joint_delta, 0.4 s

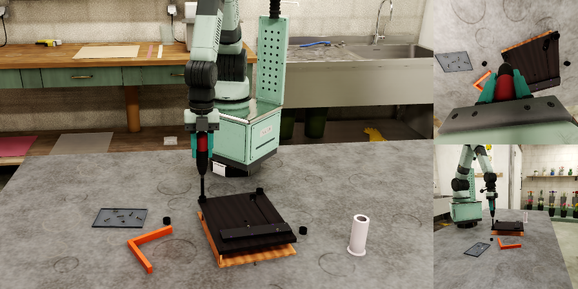R joints -29 22 -4 131 6 24 -23, 330 128 211, 4 4 -100, -68 74 0, 34. Camera 1141 840 712, -71 -58 -40, -63 78 0

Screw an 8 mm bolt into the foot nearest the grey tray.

R501507500491499509500466
